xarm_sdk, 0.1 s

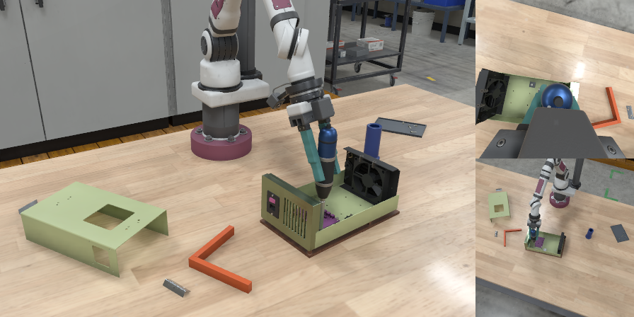R 487 -31 154, 41 8 -91, 17 -98 -1, 33. Camera 1120 -579 583, -78 44 -44, 49 87 0
arm.set_servo_cartesian([487.0, -31.1, 154.2, -179.6, -24.8, 9.9])
arm.set_gripper_position(355)

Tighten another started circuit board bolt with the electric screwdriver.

arm.set_servo_cartesian([486.2, -30.6, 155.3, -179.6, -24.5, 9.9])
arm.set_gripper_position(5)
